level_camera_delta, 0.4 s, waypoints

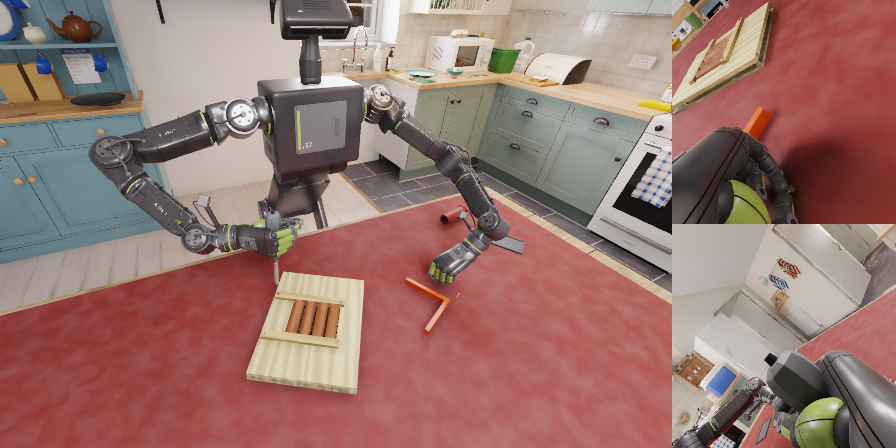R -84 435 614, 76 -2 65, 65 -5 -76, 0, tips 15 51 122, 16 60 124, 6 43 78, -10 38 74, -22 35 71. L 338 686 672, 0 100 0, 95 0 30, 0, tips 18 -40 106, 19 -53 107, 6 -45 65, -10 -42 58, -22 -41 52. Base. Camera 681, 2 58 81, 100 -3 0

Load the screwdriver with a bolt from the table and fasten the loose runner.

R500500500500500500501t502514494i502489496m500499495r500503491l501504489 L500501499501499500501t500497498i500502499m500500500r500500500l501501500 B500500500
